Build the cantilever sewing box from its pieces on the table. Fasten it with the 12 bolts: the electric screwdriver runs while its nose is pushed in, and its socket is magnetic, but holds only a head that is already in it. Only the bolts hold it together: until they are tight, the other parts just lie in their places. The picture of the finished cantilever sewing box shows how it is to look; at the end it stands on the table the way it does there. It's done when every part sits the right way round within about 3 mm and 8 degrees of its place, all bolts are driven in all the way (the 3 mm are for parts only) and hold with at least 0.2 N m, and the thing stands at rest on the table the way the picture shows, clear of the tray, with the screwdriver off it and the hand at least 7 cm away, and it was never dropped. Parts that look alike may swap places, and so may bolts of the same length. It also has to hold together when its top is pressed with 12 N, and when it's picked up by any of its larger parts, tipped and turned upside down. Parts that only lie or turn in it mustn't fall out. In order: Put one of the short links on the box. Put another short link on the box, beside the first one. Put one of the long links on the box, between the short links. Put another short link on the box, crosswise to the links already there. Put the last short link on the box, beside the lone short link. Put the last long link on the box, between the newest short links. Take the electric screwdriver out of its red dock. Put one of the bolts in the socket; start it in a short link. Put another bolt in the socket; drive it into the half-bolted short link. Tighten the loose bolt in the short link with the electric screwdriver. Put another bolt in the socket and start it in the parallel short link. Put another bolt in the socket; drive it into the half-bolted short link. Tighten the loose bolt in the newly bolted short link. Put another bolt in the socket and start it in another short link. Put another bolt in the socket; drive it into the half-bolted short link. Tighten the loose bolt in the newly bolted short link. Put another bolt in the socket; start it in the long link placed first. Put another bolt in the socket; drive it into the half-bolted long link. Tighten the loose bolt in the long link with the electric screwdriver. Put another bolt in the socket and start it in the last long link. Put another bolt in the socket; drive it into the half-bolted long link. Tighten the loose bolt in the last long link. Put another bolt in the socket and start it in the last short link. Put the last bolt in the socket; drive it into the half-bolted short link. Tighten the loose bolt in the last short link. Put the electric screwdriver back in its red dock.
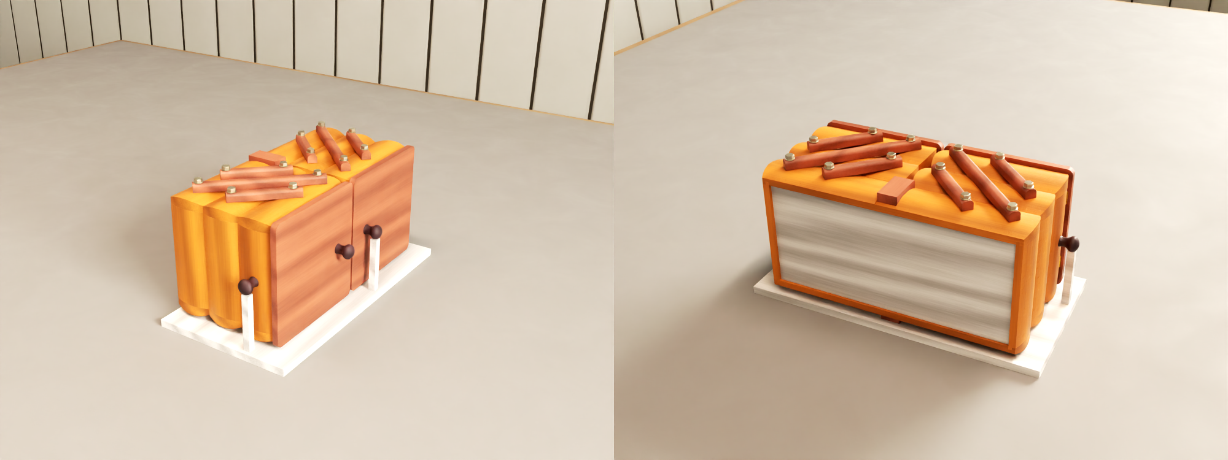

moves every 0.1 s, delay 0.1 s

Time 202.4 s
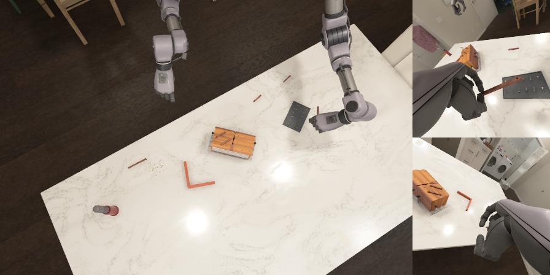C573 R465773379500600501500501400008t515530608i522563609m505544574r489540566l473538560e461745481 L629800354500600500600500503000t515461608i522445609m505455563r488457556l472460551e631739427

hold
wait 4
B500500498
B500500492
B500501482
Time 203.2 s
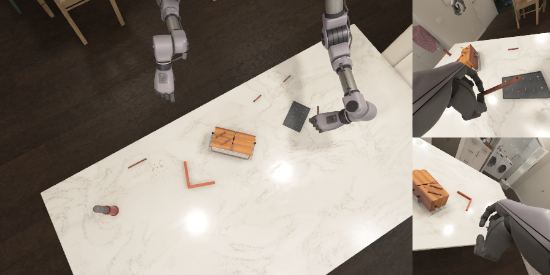C573 R465773379500600501500501400008t515530608i522563609m505544574r489540566l473538560e461745482 L628800354500600500600500503000t515461608i522445609m505455563r488457556l472460551e631739426

B499501471
B499501460
Li499515489 B499501450
B498502442
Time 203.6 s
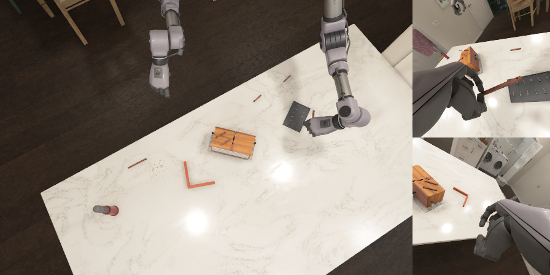C573 R458773386500600501492501400008t515530608i522563609m505544574r489540566l473538560e462745488 L620800349500600500600500495000t515461608i522445609m505455563r488457556l472460551e628739421

L500500499 B498503433
B498503426
B498502423
B498502420
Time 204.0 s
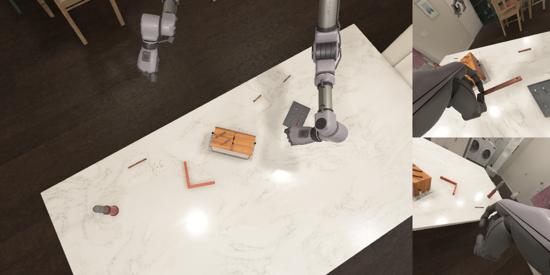C573 R444773405501600501474501403008t515530608i522563609m505544574r489540566l473538560e467745505 L596801338500600500597500477000t515461608i522445609m505455563r488457556l472460551e618739407

B498503418
B498503416
B498503416
B498503422
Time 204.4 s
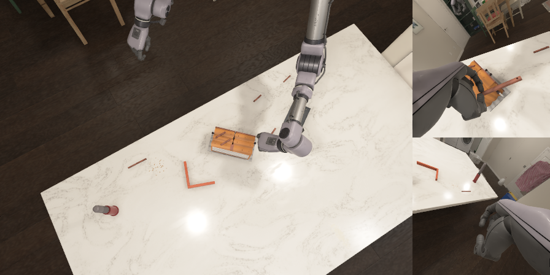C573 R431773436501600500449501414008t515530608i522563609m505544574r489540566l473538560e481745528 L559801331500600500588500452000t515461608i522445609m505455563r488457556l472460551e596739390

B498503426
B499502430
B499502437
B499502447
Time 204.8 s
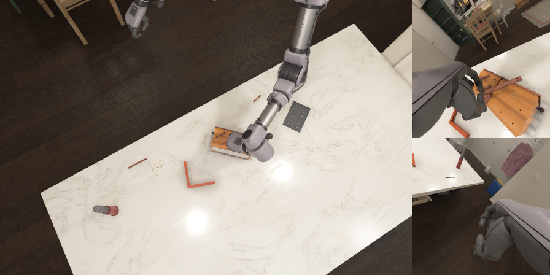C573 R426773462501600500432501427008t515530608i522563609m505544574r489540566l473538560e494745541 L530801332500600500575500434000t515461608i522445609m505455563r488457556l472460551e579739383

B499501455
B499501465
B499501475
B499501486
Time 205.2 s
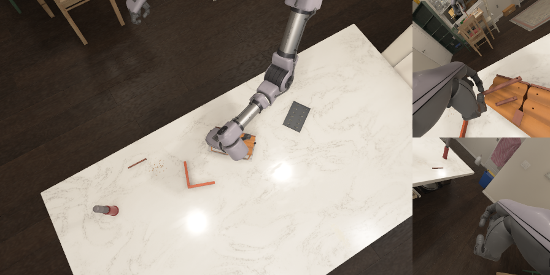C573 R426773476501600500424501435008t515530608i522563609m505544574r489540566l473538560e501745546 L514801335500600500567500426000t515461608i522445609m505455563r488457556l472460551e571739381

hold
hold
hold
hold
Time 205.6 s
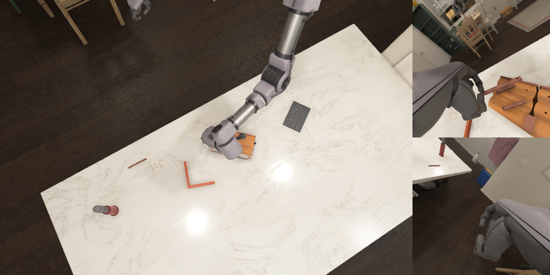C573 R427773479501600500423501437008t515530608i522563609m505544574r489540566l473538560e503745547 L511801336500600500566500425000t515461608i522445609m505455563r488457556l472460551e569739380

hold
hold
Lt505485492
hold
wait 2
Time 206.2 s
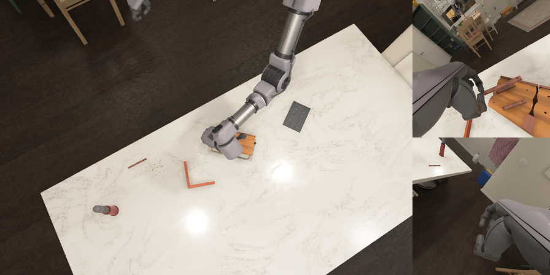C573 R427773479501600500423501437008t515530608i522563609m505544574r489540566l473538560e503745547 L511801336499600500566500425000t515461608i522445609m505455563r488457556l472460551e569739380

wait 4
L501501500
L502502500
L503505500500499500500
L504508500
